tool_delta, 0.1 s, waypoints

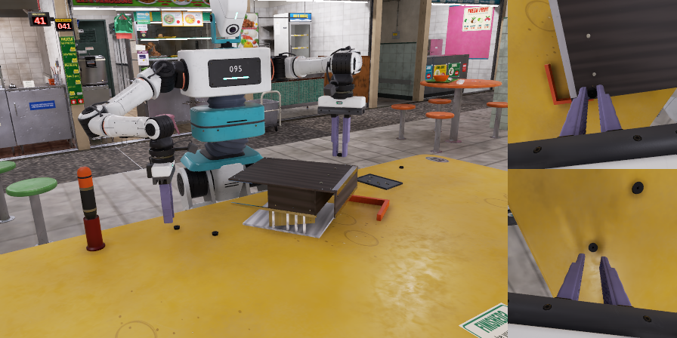R -260 459 1082, 0 100 0, 9 0 -100, 27. L 249 315 1192, 0 100 0, -90 0 44, 17. Base. Camera 500, -1 29 96, 100 4 0

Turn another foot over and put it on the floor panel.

R500500499 L500500509500500500495 B500500500
